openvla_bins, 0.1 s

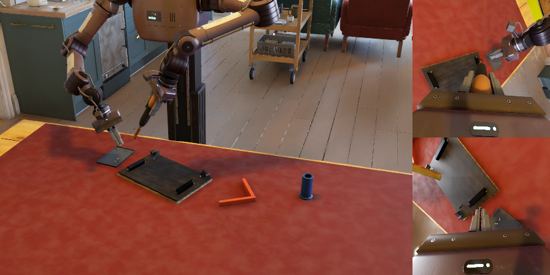R -339 19 1909, 43 86 28, -88 46 -6, 2. L -199 -104 1750, -47 70 53, -42 -71 57, 34. Base. Camera 1007, -1 -89 -46

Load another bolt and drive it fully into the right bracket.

130 126 121 110 106 112 0 128 128 128 128 128 128 0 128 128 128
